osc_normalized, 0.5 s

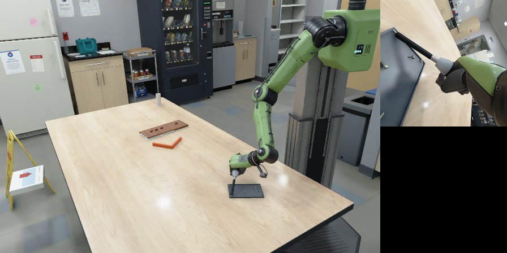R 79 -520 31, -54 5 -84, -37 -91 18, 0, tips 35 64 102, 20 38 68, 5 37 67, -9 34 62. Base. Camera 1188 -925 778, -90 16 -40, 19 98 -4

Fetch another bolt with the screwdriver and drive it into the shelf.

[0.010, 0.000, 0.019, 0.000, 0.000, 0.000, 1.00, 0.000, 0.000, 0.000, 0.000, 0.000, 0.000, 0.000, 0.000, 0.000, 0.000, 0.000, 0.000, 0.000, 0.000, 0.000]
